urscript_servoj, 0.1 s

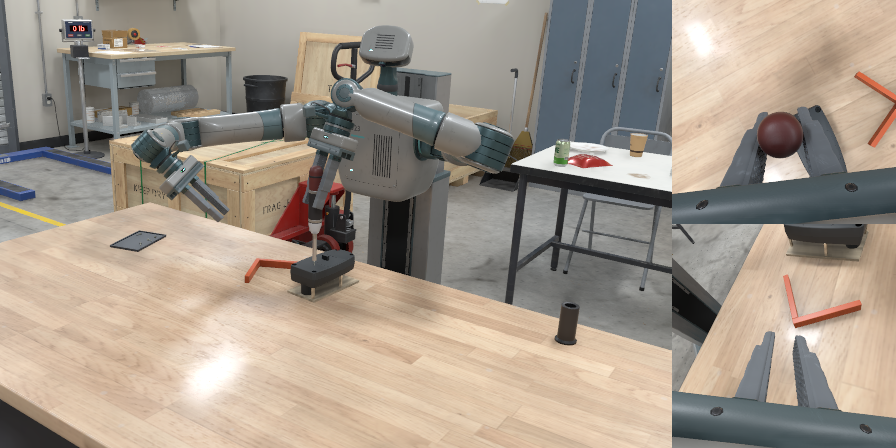R joints 82 45 -77 84 -50 92 -53, 576 -190 142, -41 60 -69, 91 20 -37, 22. L joints 101 40 -77 110 -91 93 -129, 625 160 256, 32 -11 -94, -34 -94 0, 33. Torso joints 575. Camera 1917 1129 730, -78 -54 -31, -58 81 3
servoj([1.4258, 0.7921, -1.3462, 1.4613, -0.8754, 1.6059, -0.9294]) # right
rq_move(210) # right
servoj([1.7633, 0.6944, -1.3494, 1.9180, -1.5889, 1.6231, -2.2560]) # left
rq_move(189) # left
set_torso([0.575])

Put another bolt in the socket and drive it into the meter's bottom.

servoj([1.5012, 0.8974, -1.4118, 1.5305, -1.0149, 1.6431, -0.7965]) # right
rq_move(200) # right
servoj([1.7674, 0.6934, -1.3475, 1.9162, -1.5859, 1.6263, -2.2563]) # left
rq_move(224) # left
set_torso([0.574])
